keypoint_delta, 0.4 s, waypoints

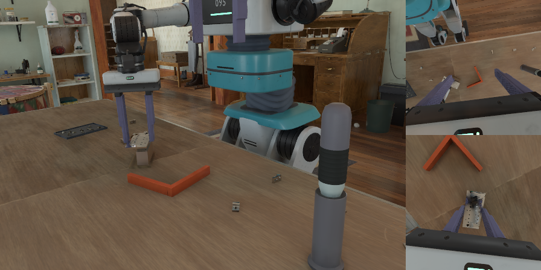R -174 257 817, 1 100 0, -100 1 -1, 53. L 29 22 748, 0 100 0, 59 0 -81, 128. Base. Camera 323, -1 30 95, 100 5 0

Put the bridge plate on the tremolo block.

R500510498490500500510500500 L500500500 B500500500
